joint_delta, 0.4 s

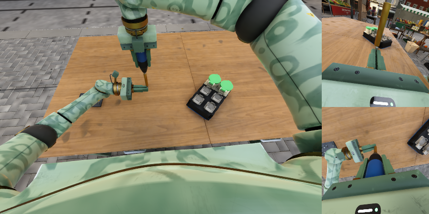R joints 103 4 -87 78 132 -116 113, 489 33 269, 0 0 -100, 0 -100 0, 36. L joints 42 32 -54 77 -61 65 -117, 484 41 112, 0 -99 -11, -100 0 0, 3. Torso joints 309. Base. Camera 141 -6 564, 45 -4 -89, -9 -100 0

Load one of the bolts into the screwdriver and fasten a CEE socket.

R488506497517480513503490 L499501500502500499501498 B500500500
